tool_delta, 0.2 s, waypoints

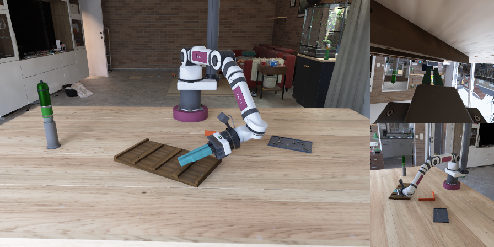R -7 365 688, -91 32 -25, 27 1 -96, 6. Camera 410, 0 34 94, 100 0 0

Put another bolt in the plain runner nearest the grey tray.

R503500500500500500497
